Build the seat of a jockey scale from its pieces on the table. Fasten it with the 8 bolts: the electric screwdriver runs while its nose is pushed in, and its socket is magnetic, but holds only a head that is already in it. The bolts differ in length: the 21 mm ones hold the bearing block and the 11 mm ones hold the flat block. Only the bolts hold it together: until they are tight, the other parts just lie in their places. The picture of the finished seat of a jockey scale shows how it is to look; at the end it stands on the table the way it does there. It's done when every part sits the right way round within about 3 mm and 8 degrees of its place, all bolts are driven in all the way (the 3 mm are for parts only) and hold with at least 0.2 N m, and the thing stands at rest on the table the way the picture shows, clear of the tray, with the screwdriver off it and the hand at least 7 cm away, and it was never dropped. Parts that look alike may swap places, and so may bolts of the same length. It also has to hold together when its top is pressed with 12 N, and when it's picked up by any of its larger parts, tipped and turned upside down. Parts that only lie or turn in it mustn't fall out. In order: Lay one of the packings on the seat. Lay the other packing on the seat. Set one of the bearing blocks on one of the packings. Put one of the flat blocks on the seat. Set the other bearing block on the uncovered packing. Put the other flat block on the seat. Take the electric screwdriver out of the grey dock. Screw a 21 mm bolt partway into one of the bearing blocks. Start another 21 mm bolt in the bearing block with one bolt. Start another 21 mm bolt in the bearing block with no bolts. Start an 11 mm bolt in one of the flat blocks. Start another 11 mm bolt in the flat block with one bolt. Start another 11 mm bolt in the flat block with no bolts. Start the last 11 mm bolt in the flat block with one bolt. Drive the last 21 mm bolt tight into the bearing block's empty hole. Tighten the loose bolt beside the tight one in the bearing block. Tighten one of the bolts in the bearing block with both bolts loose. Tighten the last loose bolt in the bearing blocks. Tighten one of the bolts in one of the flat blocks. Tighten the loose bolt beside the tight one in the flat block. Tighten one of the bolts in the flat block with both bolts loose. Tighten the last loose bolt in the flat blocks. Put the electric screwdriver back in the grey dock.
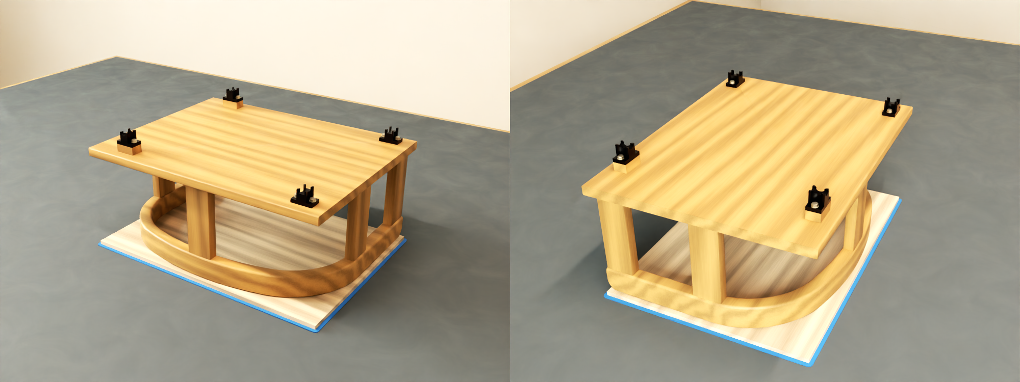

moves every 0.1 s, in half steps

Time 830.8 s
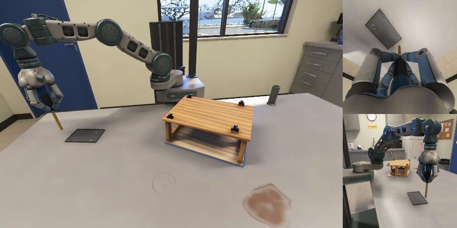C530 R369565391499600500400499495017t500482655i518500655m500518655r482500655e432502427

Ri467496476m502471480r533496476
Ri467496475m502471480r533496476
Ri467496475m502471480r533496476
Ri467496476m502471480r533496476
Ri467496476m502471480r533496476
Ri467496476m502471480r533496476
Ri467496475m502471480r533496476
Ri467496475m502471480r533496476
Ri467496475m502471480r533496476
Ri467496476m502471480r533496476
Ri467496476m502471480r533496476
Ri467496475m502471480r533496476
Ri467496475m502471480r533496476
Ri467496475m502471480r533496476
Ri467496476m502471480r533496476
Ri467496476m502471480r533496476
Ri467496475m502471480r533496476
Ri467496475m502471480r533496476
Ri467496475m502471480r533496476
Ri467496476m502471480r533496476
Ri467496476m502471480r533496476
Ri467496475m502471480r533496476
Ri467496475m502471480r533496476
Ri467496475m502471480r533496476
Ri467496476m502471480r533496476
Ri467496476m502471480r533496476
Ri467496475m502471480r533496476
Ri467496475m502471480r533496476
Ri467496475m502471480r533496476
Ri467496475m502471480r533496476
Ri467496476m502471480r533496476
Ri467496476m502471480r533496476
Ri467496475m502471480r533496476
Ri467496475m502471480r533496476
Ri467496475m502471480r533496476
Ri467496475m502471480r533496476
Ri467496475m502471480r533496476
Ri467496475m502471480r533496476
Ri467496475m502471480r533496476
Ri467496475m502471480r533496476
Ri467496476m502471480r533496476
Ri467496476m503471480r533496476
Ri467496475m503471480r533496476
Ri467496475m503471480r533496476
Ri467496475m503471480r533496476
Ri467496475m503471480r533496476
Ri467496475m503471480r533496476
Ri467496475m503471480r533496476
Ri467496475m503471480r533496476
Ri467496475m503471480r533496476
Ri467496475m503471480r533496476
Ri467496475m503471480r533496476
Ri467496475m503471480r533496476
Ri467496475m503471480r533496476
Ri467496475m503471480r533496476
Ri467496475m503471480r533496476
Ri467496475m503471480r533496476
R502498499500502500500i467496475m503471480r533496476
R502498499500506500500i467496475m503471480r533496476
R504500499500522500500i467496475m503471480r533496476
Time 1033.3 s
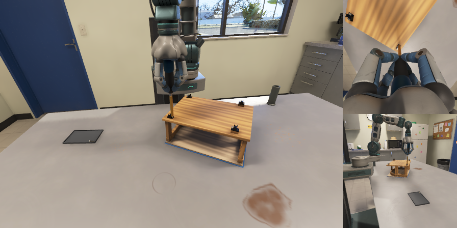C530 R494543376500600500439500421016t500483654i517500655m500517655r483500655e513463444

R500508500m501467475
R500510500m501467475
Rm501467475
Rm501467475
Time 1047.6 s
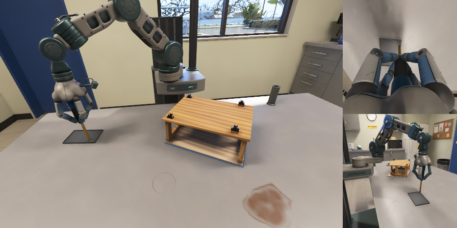C530 R401576383500600500435500424016t500483654i517500655m500518655r483500655e454482423

R502504501m501466474
R502504499m501466474
R500504500m501466474
R500504500m501466474
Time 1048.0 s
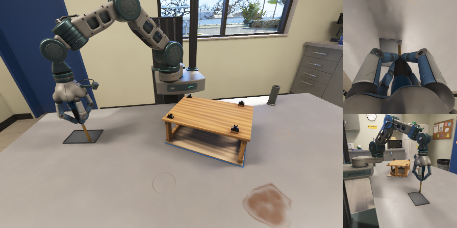C530 R401576383500600500435500424016t500483654i517500655m500518655r483500655e454482423

R500506500m501466474
R500504500m501466474
Rm501466474
Rm501466474
Rm501466474
Rm501466474
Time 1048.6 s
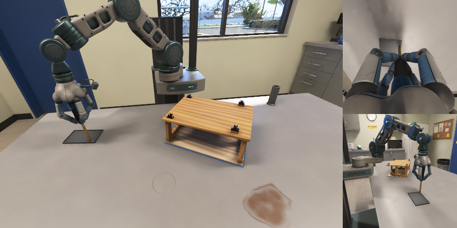C530 R401577383500600500435500424016t500483654i517500655m500518655r483500655e453482423

Rm501466474
Rm501466474
Rm501466474
Rm501466474e488492503
R500504500500502500500m501466474
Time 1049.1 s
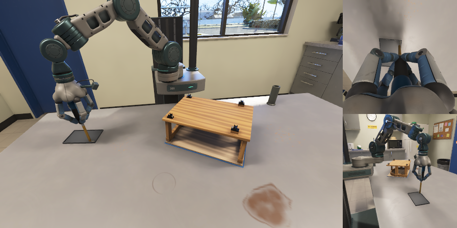C530 R401577383500600500435500424016t500483654i517500655m500518655r483500655e453481423

R493504504500514500500m501466474
R487502506500530500500m501466474
R478502510500550500500m501466474
R469502515500564500500m501466474
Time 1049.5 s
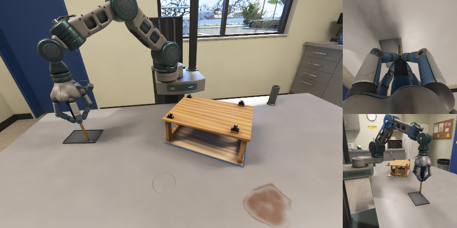C530 R398577384500600500417500444016t500483654i517500655m500518655r483500655e451481423

R467502517500570500500m501466474r531500479
R465502516500572500500m501466474
R467502515500572500500m501466474
R467502515501572502500m501466474
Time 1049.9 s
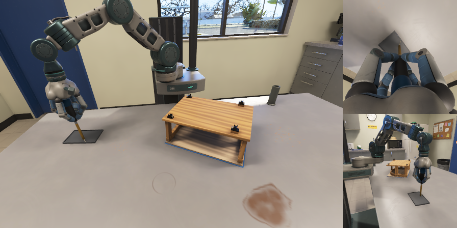C530 R391577388500600500400500494016t500483654i517500655m500517655r483500655e446484424

R469502517501572502500m501466474
R469502515500572500500m501466474
R472502510500576500500m501466474
R476502502501580502500m501466474
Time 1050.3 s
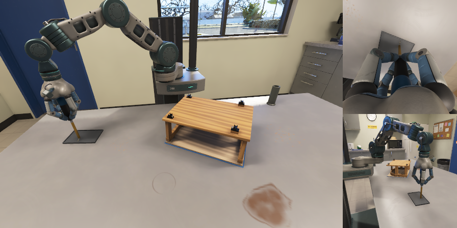C530 R384576390501600500413501549016t500483654i517500655m500518655r483500655e442486425

R479502498501580502500m501466474
R479502498501580502500m501466474
R479502498501582502500m501466474
R481502497500580500500m501466474
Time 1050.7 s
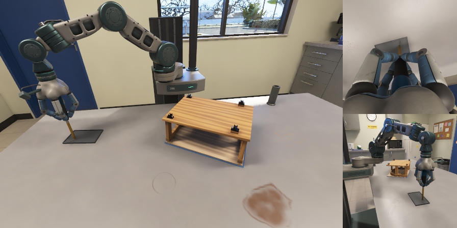C530 R380576390500600500457500590016t500483654i517500655m500518655r483500655e439489424

R480502495498570501500m501466474
R482502495499558502500m501466474
R487502491501534502500m501466474
R491502490m501466474
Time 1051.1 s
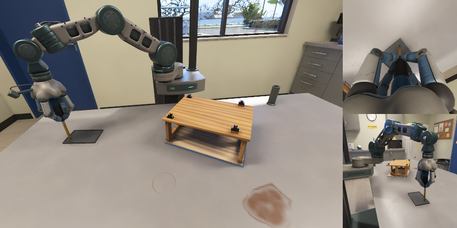C530 R377577388500600500490500600016t500483654i517500655m500518655r483500655e437492424

R494496493m501466474
R495490497m501466474
R498486499m501466474
R500486500m501466474
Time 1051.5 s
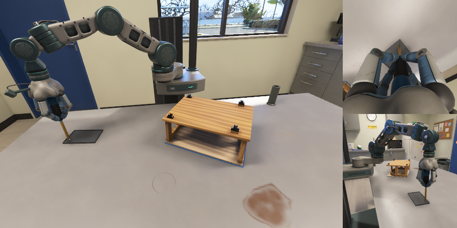C530 R376575388500600500490500600016t500483654i517500655m500518655r483500655e436493424

R503492503497500503500m501466474
R508496508492502508500m501466474
R520498521483502515500m501466474
R532498533477502523500m501466474
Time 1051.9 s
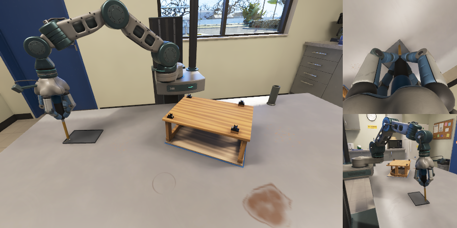C530 R378575391492599491491508599016t500483654i517500655m500518655r483500655e442487427

R537500538474504526500m501466474
R537502536472504526500m501466474
R535506536472504526500m501466474
R533510537472502526500m501466474
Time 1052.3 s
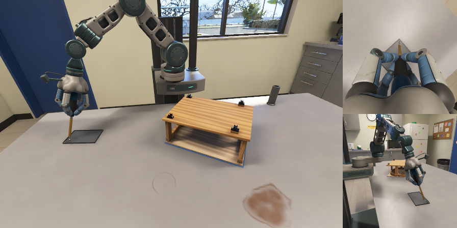C530 R386576398471592472490527596016t500483654i517500655m500518655r483500655e458477437

R532516535471502524500m501466474e545490544
R530522533471502524500m501466474
R529526529469500525500m501466474
R526528528470500527500m501466474
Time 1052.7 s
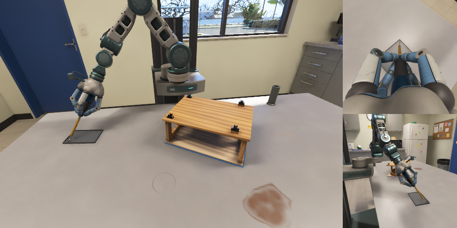C530 R392581404455576453484545588016t500483654i517500655m500518655r483500655e465476446

R524532529471500524500m501466474
R524534529471500524500m501466474e462554558
R521538525471500524500m501466474
R518540522473500524500m501466474
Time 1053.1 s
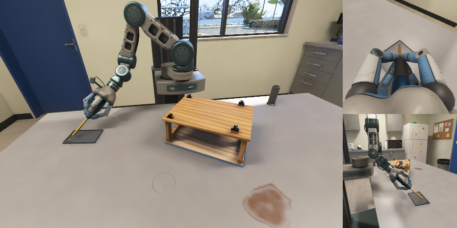C530 R397588409442555439474558577016t500483654i517500655m500518655r483500655e458487458

R509532516481500515500m501466474
R503518510490500509500m501466474r531500478
Rm501466474
R500502500m501466474
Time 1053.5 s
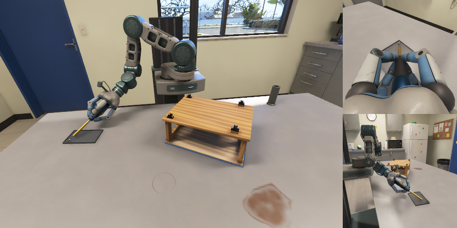C530 R397591411439547436471561573016t500483654i517500655m500518655r483500655e453499465

Rm501466474
Rm501466474
Rm501466474
Rm501466474
Rm501466474
Rm501466474
Rm501466474
Rm501466474
Rm501466474
Rm501466474
Rm501466474
Rm501466474
Rm501466474
Rm501466474
Rm501466474
Rm501466474
Rm501466474
Rm501466474
Rm501466474
Rm501466474
Rm501466474
Rm501466474
Rm501466474
Rm501466474
Rm501466473
Rm501466473
Rm501466474
Rm501466474
Rm501466474
Rm501466473
Rm501466473
Rm501466473
Rm501466474
Rm501466474
Rm501466473
Rm501466473
Rm501466473
Rm501466474
Rm501466474
Rm501466474
Rm501466473
Rm501466473
R499500498m501466474
R498502494m501466474
R496504493m501466474
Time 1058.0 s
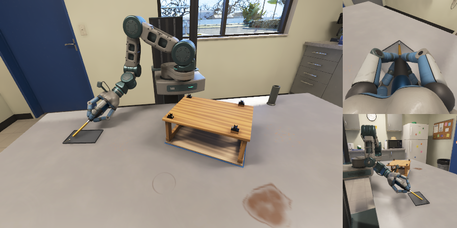C530 R397592410439547436470561573016t500483654i517500655m500518655r483500655e453499465

R496506493m501466474
R496504495m501466474
R496504495m501466474
R496502495m501466474
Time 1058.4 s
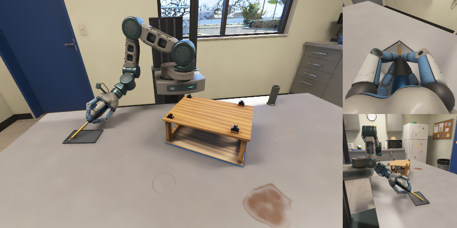C530 R396593409439547436470561573016t500483654i517500655m500518655r483500655e452500463

R499500496m501466474
Rm501466474
Rm501466474
Rm501466474
Rm501466474
Rm501466474
R498500499m501466474
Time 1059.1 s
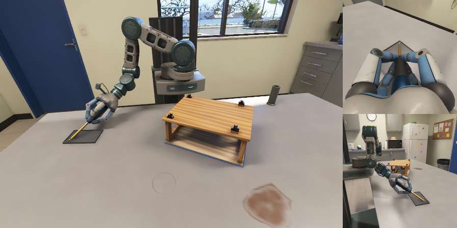C530 R396593408439547436470562573016t500483654i517500655m500518655r483500655e451500463

R497500497m501466474
R495500497m501466474
R495500495i471500481m501466474
R495500495m501466474
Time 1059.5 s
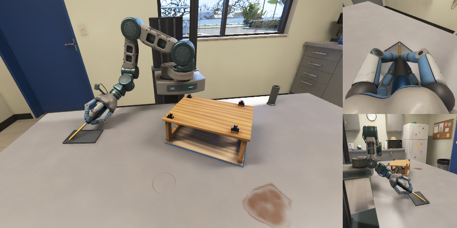C530 R395593407439546436470562573016t500483654i517500655m500518655r483500655e451500462

R497500497m502466474
R497500497m502466473
R495500495m502466473
Rm502466474
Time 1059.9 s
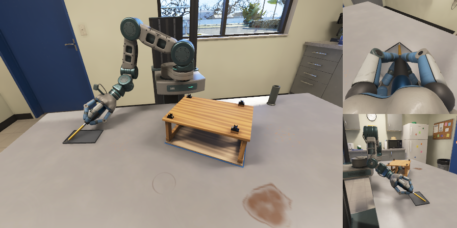C530 R394593407439546436470562573016t500483654i517500655m500518655r483500655e450501461

R496498495m502466474
Rm502466474
R496500495m502466474
Rm502466474
Rm502466474
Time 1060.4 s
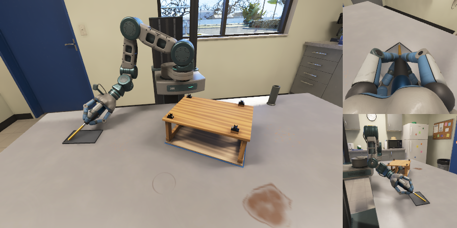C530 R394593406439547436471561573016t500483654i517500655m500518655r483500655e450500461

Rm502466474
R498500499502498501500m502466474
R497500497509492510500m502466474
R497500497518486520500m502466474
R498502499521484525500m502466474
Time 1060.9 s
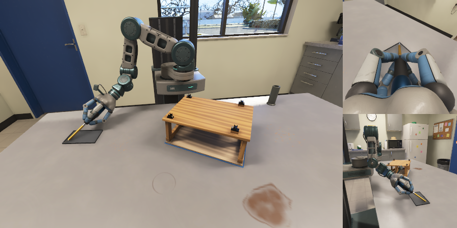C530 R394593406439547436462554575016t500483654i517500655m500517655r483500655e451500461

R499502498524484527500m502466474
R498502499524484527500m502466474
R497502497523482525500m502466474
R499502498523482525500m502466474
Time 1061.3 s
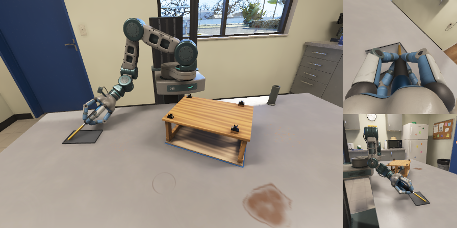C530 R393593406438546436445532577016t500483654i517500655m500517655r483500655e454501461

R499500498524484527500m502466474e498506501
R499502496524484527500m502466474
R497502497523482525500m502466474e494506500
R499502498523482525500m502466474
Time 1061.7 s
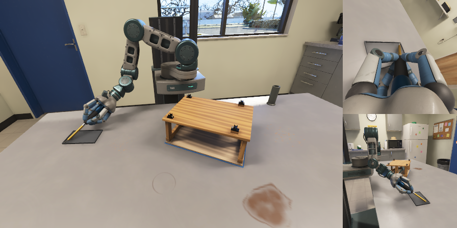C530 R393594406437544436431507572016t500483654i517500655m500517655r483500655e453502461

R498500499523482525500m502466474e501506502
R499500498523482525500m502466473e492504502
R499500498523484525500m502466474
R499500498523484525500m502466474e498504501
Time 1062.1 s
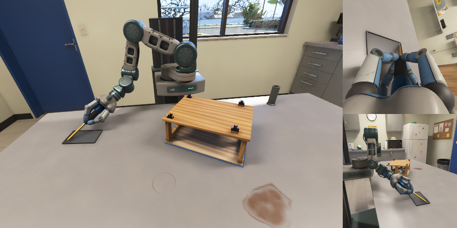C530 R393594406437544436424481562016t500483654i517500655m500517655r483500655e453503461

R499502498523482525500m502466474
R499502498523482525500m502466474e497506503
R501502498523482525500m502466474
R499502496523482525500m502466474e494506502
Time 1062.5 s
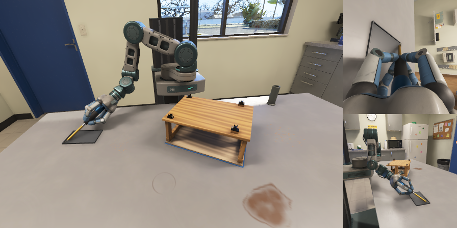C530 R393594406436542435423457547016t500483654i517500655m500517655r483500655e453504462

R499500498523482525500m502466474
R499500496523484523500m502466474e494504502
R499500496521484523500m502466474
R499500496514490513500m502466474
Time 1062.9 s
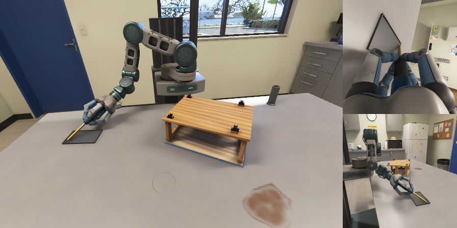C530 R393594406436541435429437530016t500483654i517500655m500517655r483500655e452505462

R499496496505496505500m502466474
Rm502466474
R499496496m502466474
R499492496m502466474
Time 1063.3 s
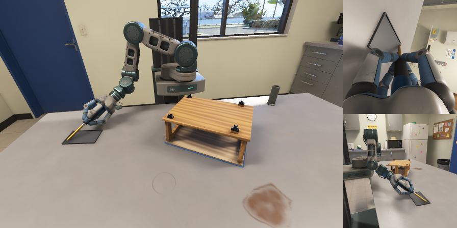C530 R393593406436542435430434527016t500483654i517500655m500517655r483500655e453505462

R499492496m502466474
R499492498m502466474
Rm502466474
R503496503m502466474
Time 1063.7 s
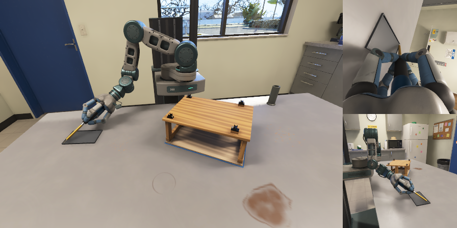C530 R393592405437541435429434527016t500483654i517500655m500517655r483500655e453504462

R506496507m502466474e492498508
R509494510m502466474
R508494508m502466474
R507490504503498495500m502466474
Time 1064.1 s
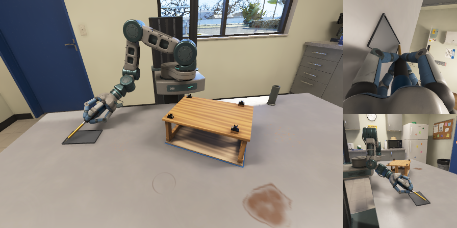C530 R395591407437541435429434527016t500483654i517500655m500517655r483500655e453503463

R502478499508500492500m502466474e505454486
R493462496517500485500m502466474
R485448492525498479500m502466474
R477444485528498474500m502466474
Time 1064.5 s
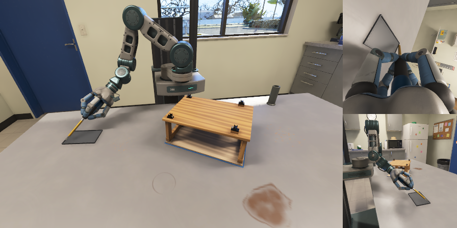C530 R394584406442555439423439519016t500483654i517500655m500517655r483500655e457487457

R470452481531500471500m502466474
R465454478532502473500m502466474
R465454478532502473500m502466474
R465458476532500473500m502466474
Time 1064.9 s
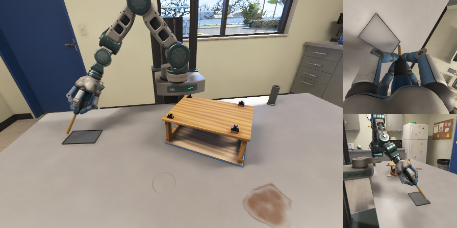C530 R387575402457578454411454507016t500483654i517500655m500517655r483500655e464475446

R462464473530500473500m502466474
R460468467530500473500m502466474
R459472465530500473500m502466474
R459478465530500473500m502466474
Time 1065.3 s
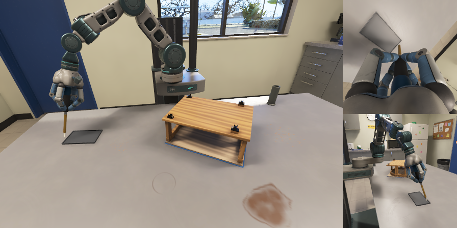C530 R379569396475593474404474498016t500483654i517500655m500517655r483500655e456477438

R458482468530500473500m502466474
R458486468530500473500m502466474
R459488470526500474500m502466474
R471492479518500481500m502466474
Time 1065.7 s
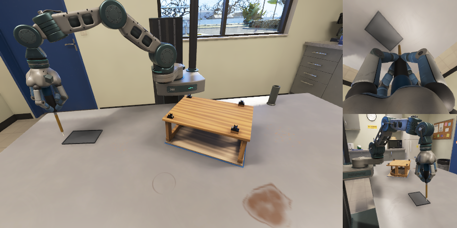C530 R371566390495600495400495495016t500483654i517500655m500518655r483500655e436489428

R484496488509498489500m502466474
R496498493505498496500m502466474
R499498498m502466474
Rm502466474
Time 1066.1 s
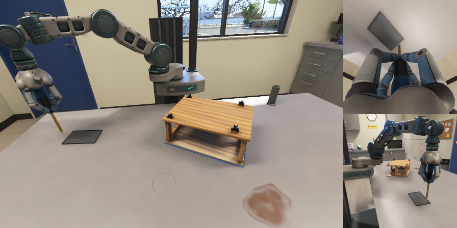C530 R369566388501600501400501495016t500483654i517500655m500518655r483500655e430495425

Rm502466474
Rm502466474
Rm502466474
R500498500m502466474
Rm502466474
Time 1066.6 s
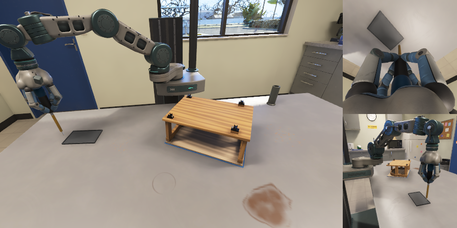C530 R369566389500600500400500495016t500483654i517500655m500518655r483500655e430494425

Rm502466474
Rm502466474
Rm502466474
Rm502466474
Rm502466474
Rm502466474
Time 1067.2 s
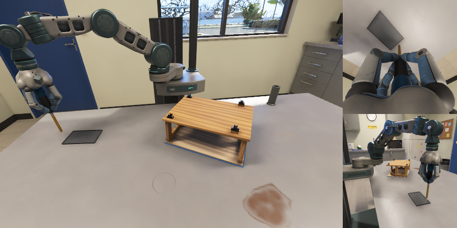C530 R369566389500600500400500495016t500483654i517500655m500518655r483500655e430495425

Rm502466474
Rm502466474
Rm502466474
Rm502466474
Rm502466474
Rm502466474
Rm502466474
Rm502466474
Rm502466474
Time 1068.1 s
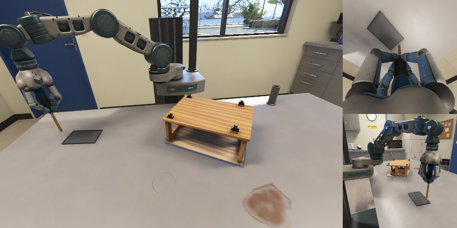C530 R369566389500600500400500495016t500483654i517500655m500518655r483500655e430494425

Rm502466474
Rm502466474
Rm502466474
Rm502466474
Rm502466474
Rm502466474
Rm502466474
Rm502466474
Rm502466474
Rm502466474
Rm502466474
Rm502466474
Rm502466474
Rm502466474
Rm502466474
Rm502466474
Rm502466474
Rm502466474
Rm502466474
Rm502466474
Rm502466474
